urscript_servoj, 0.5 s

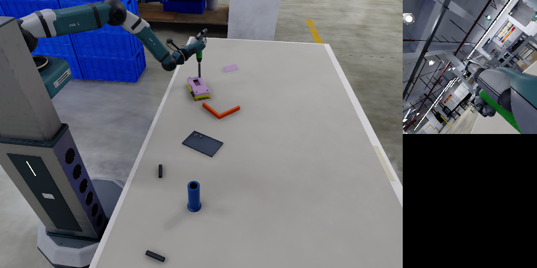R joints 47 81 67 -72 86, 623 -547 1002, 97 -16 16, -19 -96 20, 0, tips 68 94 80, 22 39 74, 5 37 71. Torso joints 710. Base. Camera -753 -731 1551, 74 10 -66, 13 -99 0
servoj([0.8151, 1.4107, 1.1656, -1.2550, 1.5075])
rq_move(255)
set_thumb([0.068, 0.094, 0.080])
set_index([0.022, 0.039, 0.074])
set_middle([0.005, 0.037, 0.071])
set_torso([0.710])
set_base([0.000, 0.000, 0.0000])

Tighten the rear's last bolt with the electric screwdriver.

servoj([0.8215, 1.4383, 1.1369, -1.2641, 1.5297])
set_thumb([0.065, 0.095, 0.080])
set_index([0.023, 0.040, 0.067])
set_middle([0.005, 0.040, 0.064])
set_base([0.000, 0.000, 0.0003])
